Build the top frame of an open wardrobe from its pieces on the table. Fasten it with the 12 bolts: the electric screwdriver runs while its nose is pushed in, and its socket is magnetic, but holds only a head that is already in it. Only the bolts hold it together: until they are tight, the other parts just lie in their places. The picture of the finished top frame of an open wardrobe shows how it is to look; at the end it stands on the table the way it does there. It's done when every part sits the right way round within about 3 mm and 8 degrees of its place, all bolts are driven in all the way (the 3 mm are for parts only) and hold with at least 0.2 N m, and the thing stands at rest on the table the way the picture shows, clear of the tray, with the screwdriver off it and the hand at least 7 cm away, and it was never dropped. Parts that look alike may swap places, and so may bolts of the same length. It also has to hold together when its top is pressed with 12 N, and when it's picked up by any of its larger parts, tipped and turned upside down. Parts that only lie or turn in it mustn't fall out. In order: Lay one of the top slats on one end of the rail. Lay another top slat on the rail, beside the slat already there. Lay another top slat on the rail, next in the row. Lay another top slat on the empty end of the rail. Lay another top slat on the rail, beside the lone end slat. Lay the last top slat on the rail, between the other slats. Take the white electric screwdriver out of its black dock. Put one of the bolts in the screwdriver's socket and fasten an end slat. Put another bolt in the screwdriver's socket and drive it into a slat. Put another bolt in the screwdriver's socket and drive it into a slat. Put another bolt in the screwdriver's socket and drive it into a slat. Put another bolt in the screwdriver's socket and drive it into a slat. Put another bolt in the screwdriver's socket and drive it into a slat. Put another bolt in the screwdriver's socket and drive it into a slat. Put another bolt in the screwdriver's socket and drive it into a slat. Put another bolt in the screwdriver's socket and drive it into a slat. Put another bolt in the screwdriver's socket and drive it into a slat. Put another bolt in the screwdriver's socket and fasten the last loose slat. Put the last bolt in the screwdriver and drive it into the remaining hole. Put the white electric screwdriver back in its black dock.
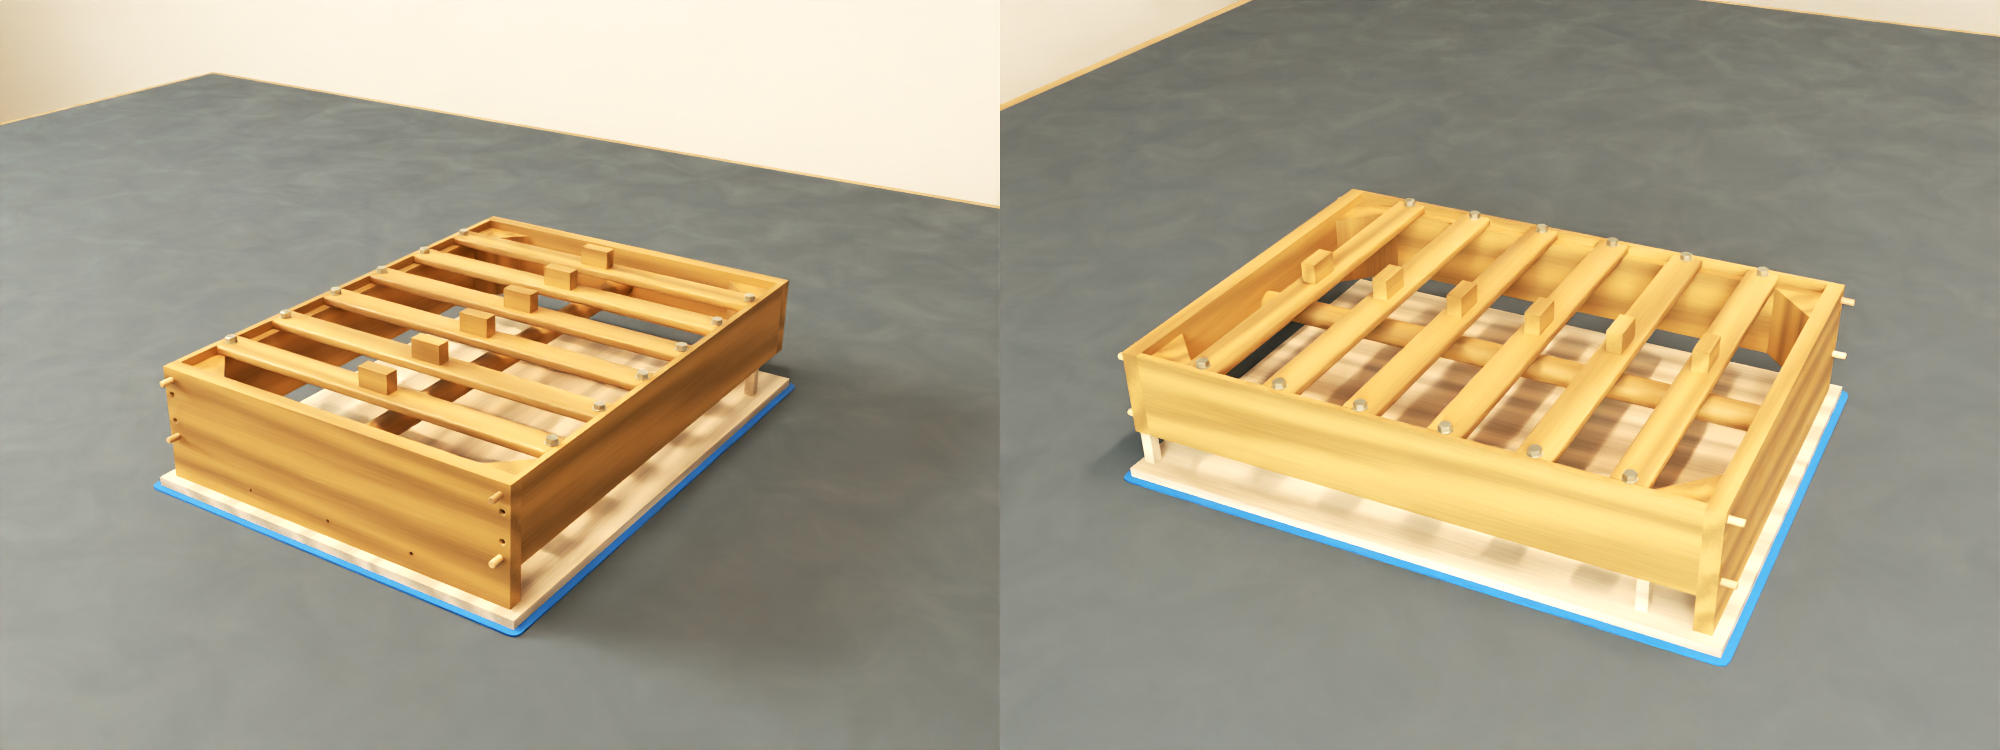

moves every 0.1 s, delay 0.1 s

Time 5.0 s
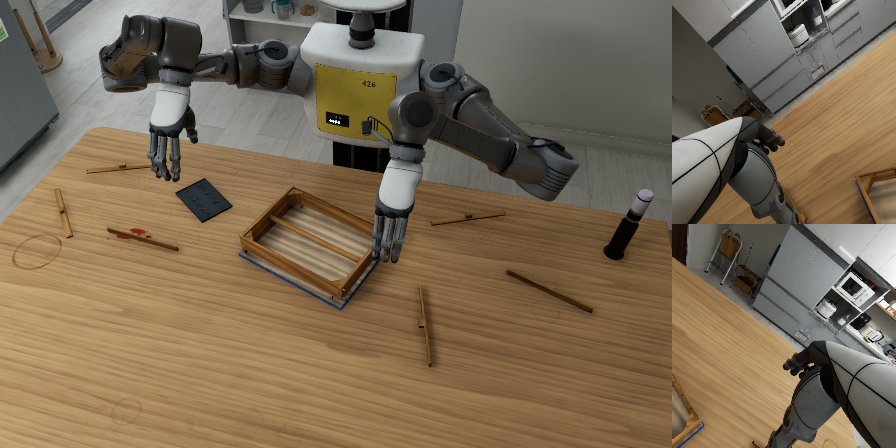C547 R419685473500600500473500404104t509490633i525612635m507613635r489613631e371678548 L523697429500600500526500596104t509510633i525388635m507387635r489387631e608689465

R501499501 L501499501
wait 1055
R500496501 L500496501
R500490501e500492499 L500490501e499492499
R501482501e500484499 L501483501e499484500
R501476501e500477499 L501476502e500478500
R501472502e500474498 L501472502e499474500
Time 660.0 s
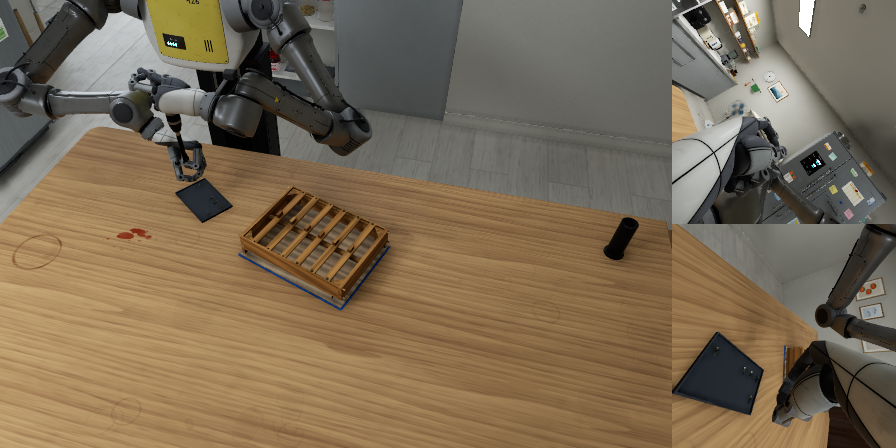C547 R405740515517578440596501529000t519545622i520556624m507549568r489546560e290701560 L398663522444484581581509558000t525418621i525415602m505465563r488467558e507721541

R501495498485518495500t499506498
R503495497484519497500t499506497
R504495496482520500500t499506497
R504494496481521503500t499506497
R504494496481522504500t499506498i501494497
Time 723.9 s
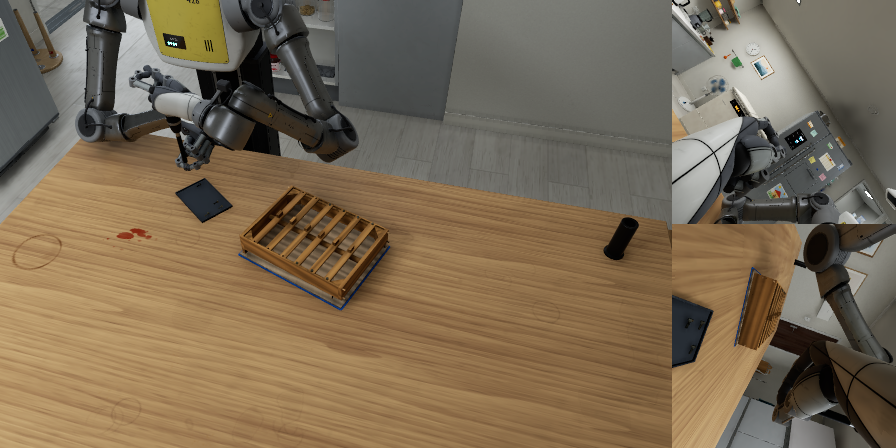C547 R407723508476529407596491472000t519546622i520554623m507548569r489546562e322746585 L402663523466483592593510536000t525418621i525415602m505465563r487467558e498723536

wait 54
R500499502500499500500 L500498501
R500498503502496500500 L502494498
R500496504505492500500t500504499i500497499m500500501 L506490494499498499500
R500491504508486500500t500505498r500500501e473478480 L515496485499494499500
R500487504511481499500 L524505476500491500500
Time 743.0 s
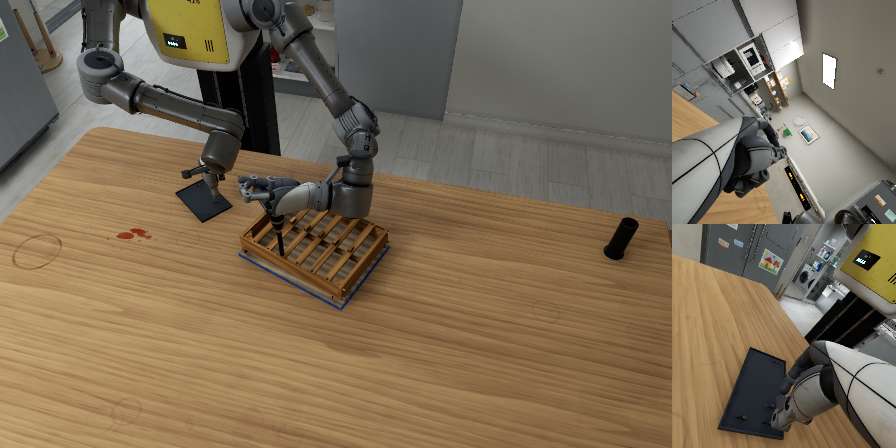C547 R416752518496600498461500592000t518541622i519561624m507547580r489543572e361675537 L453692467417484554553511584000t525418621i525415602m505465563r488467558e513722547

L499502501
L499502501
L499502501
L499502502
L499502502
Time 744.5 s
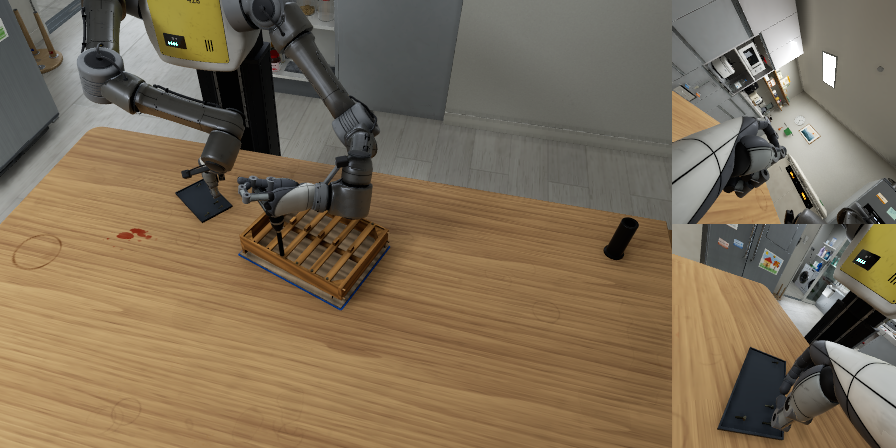C547 R416752518496600498461500592000t518541622i519561624m507547580r489543572e361675537 L452694467417486554553511584000t525418620i525415602m506465563r488467558e513722547

hold
L500502501
hold
hold
hold
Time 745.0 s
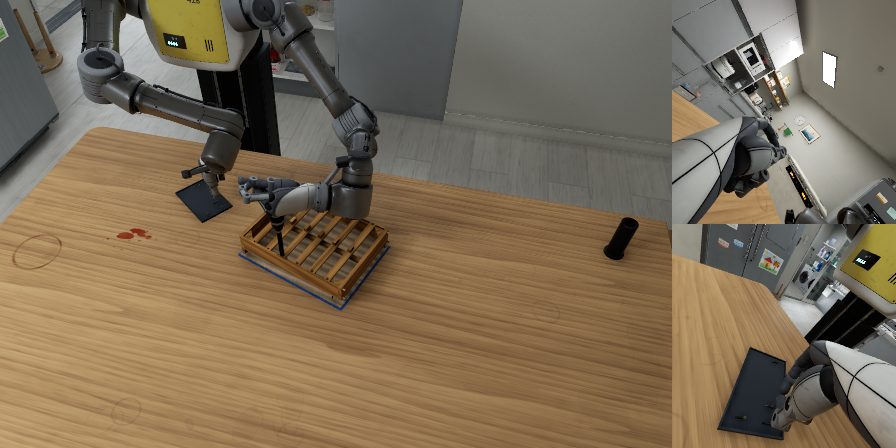C547 R416752518496600498461500592000t518541622i519561624m507547580r489543572e361675537 L452694467417486554553511584000t525418620i525415602m506465563r488467558e513722547

L500502502
hold
hold
L500502500
hold
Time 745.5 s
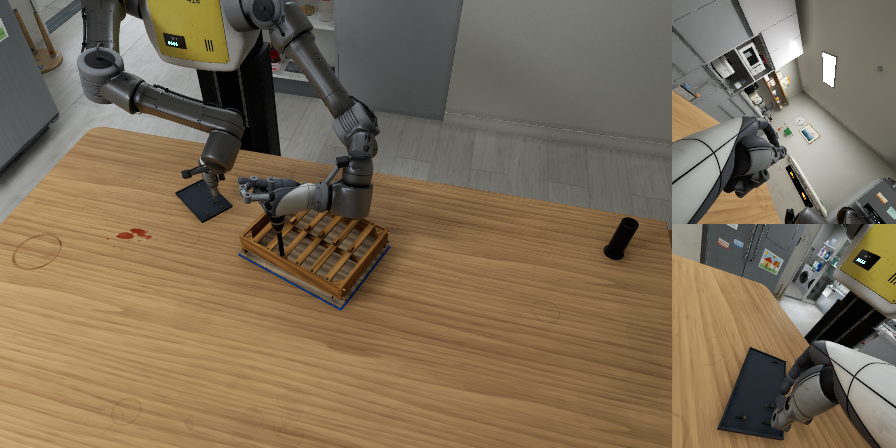C547 R416752518496600498461500592000t518541622i519561624m507547580r489543572e361675537 L452694467417486554553511584000t525418621i525415602m506465563r488467558e513722548

L500502501
hold
L501502501
hold
hold
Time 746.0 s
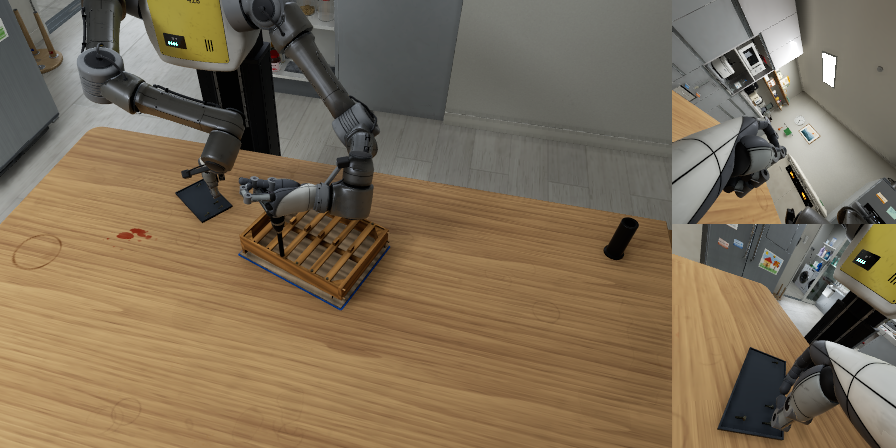C547 R416752518496600498461500592000t518541622i519561624m507547580r489543572e361675537 L453694467417486554553511584000t525418621i525415602m506465563r488467558e513722547

hold
L500502501
hold
hold
L499502501
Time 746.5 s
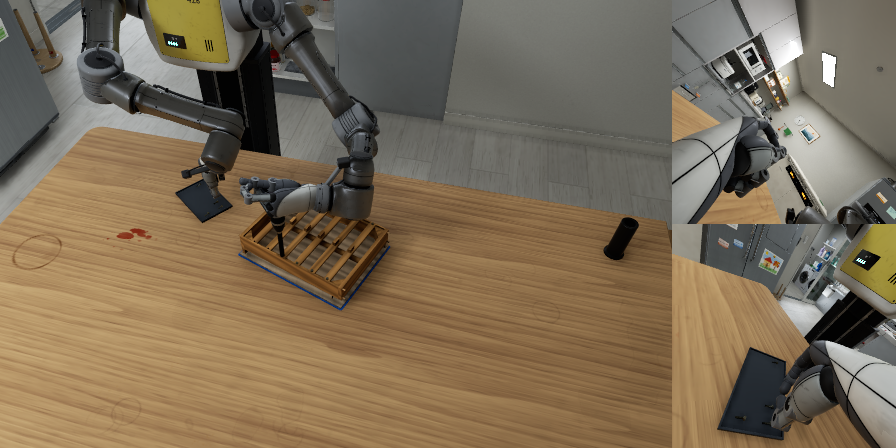C547 R416752518496600498461500592000t518541622i519561624m507547580r489543572e361675537 L453694467417486554553511584000t525418621i525415602m506465563r488467558e513722547

hold
hold
hold
hold
hold
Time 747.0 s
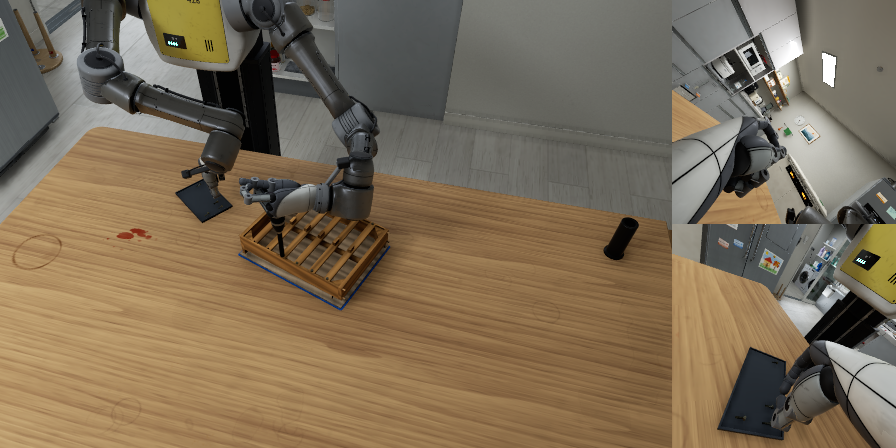C547 R416752518496600498461500592000t518541622i519561624m507547580r489543572e361675537 L453694467417486554553511584000t525418621i525415602m506465563r488467558e512722547

hold
hold
hold
hold
hold
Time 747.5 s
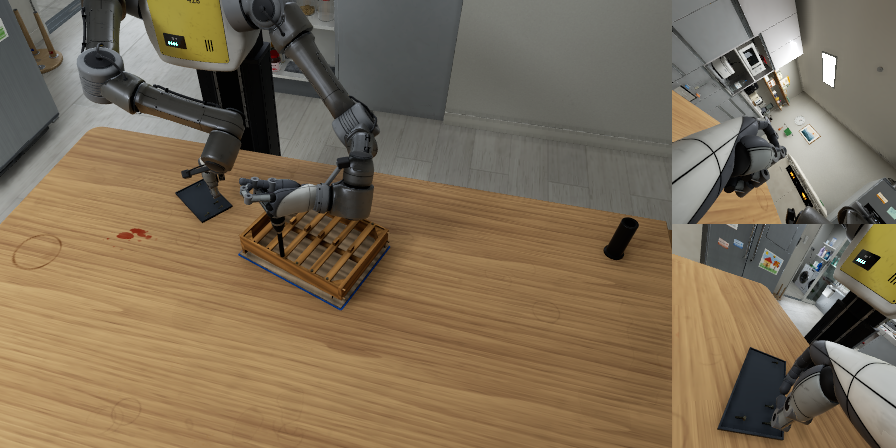C547 R416752518496600498461500592000t518541622i519561624m507547580r489543572e361675537 L453694467417486554553511584000t525418620i525415602m506465563r488467559e513723548

hold
hold
hold
hold
hold
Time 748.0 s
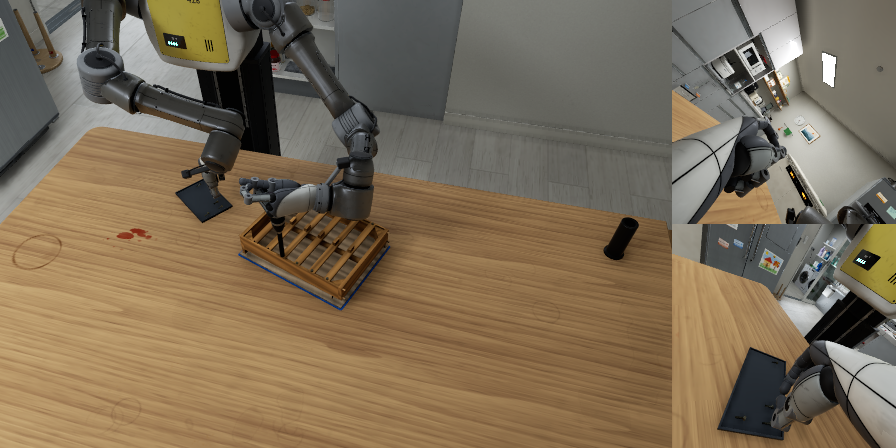C547 R416752518496600498461500592000t518541622i519561624m507547580r489543572e361675537 L453694467417486554553511584000t525418620i525415602m506465563r488467559e512722547

hold
hold
hold
hold
hold
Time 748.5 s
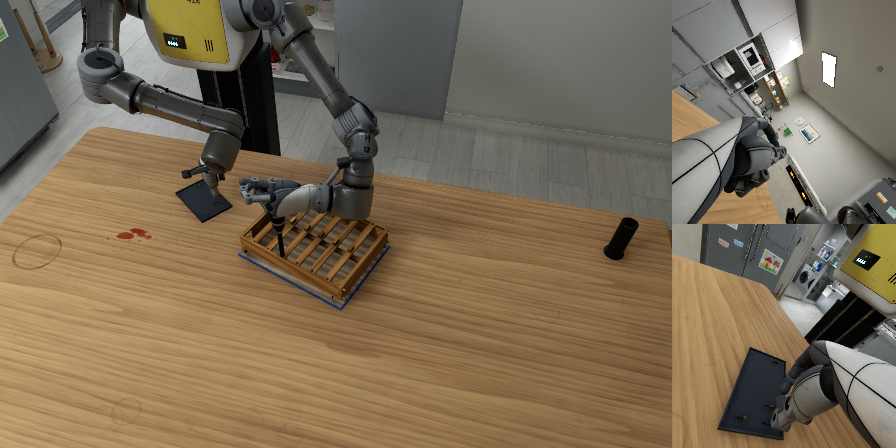C547 R416752518496600498461500592000t518541622i519561624m507547580r489543572e361675537 L453694467417486554553511584000t525418620i525415602m506465563r488467559e512722547

hold
hold
hold
L500500501
L500499500
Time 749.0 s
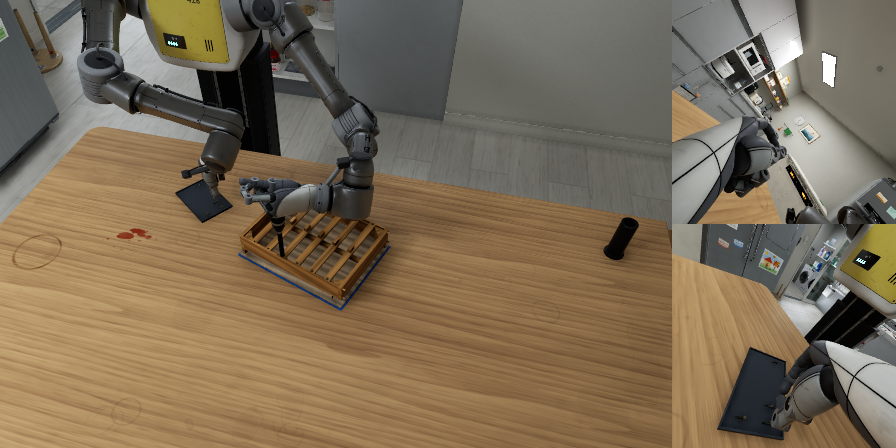C547 R416752518496600498461500592000t518541622i519561624m507547580r489543572e361675537 L453694467417486554553511584000t525418620i525415602m506465563r488467559e512722547

L500497500
L500497500
L500496501
L500496501
L500495501
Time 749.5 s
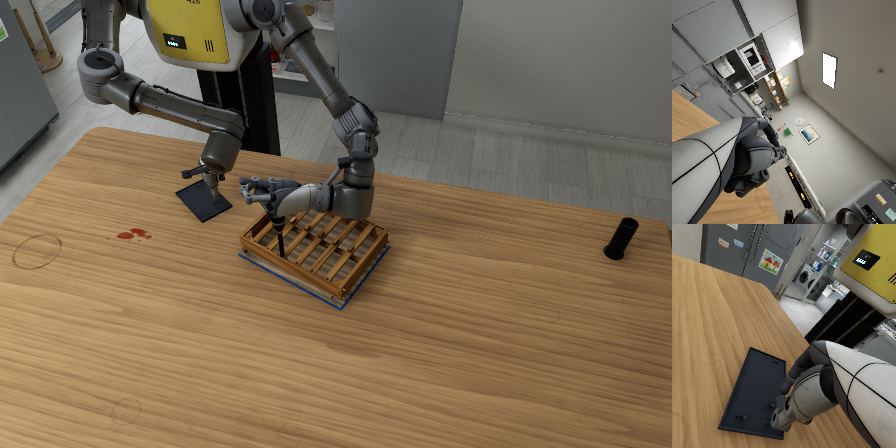C547 R417752518496600498461500592000t518541622i519561624m507547580r489543572e361675537 L453693466417484554553511584000t525418620i525415602m505465563r487467559e513722547

L499494502
L499493503
L499494503
L499495501
L499497501
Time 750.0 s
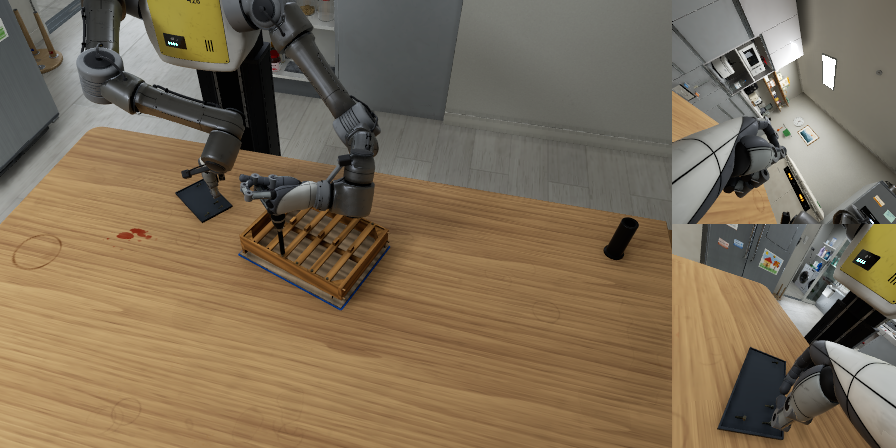C547 R417752518496600498461500592000t518541622i519561624m507547580r489543572e361675537 L453691467417484554553511584000t525418620i525415602m505465563r487467558e513722547

hold
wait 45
R499500502500499500500
R498507501500498500500
R497514501500497500500e507507502
R497518502500497500500 Le501498498
